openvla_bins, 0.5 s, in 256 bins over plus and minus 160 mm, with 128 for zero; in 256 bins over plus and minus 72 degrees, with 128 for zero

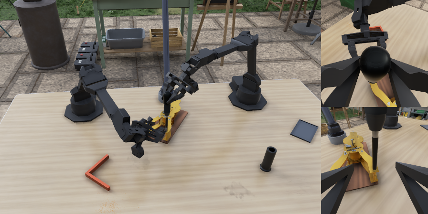R -5 89 1186, 58 -9 81, 78 33 -53, 65. L 26 -32 1138, -62 79 3, -60 -49 63, 34. Camera 918, 0 -80 -60

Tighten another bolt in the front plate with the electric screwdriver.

128 128 128 128 128 128 249 128 128 128 128 128 128 93
